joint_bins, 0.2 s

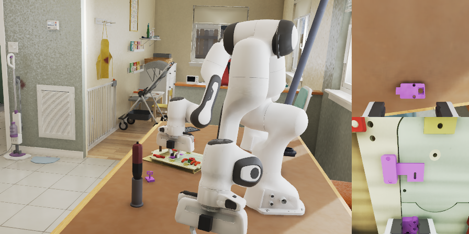R joints 56 31 -12 127 16 23 -36, 458 4 37, 0 0 -100, -92 39 0, 17. L joints -59 19 -12 153 -37 -5 -139, 240 748 48, 5 20 -98, -96 27 0, 56. Camera 208 1623 590, 15 -96 -22, -99 -16 4

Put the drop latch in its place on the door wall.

128 128 128 128 128 128 128 0 135 138 122 124 128 122 130 159
